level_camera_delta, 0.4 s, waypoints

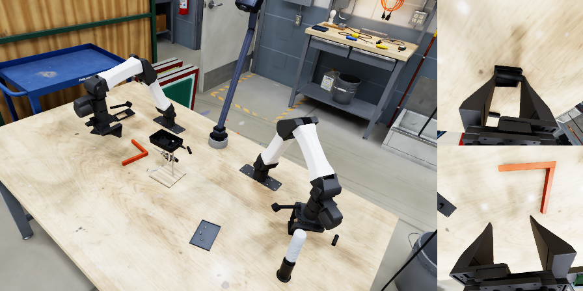R -403 806 1125, 4 100 2, 79 -1 -61, 75. L 358 886 728, 2 98 18, 16 -18 97, 49. Camera 921, 5 60 80, 100 -9 0

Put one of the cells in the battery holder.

L499501497499501501495
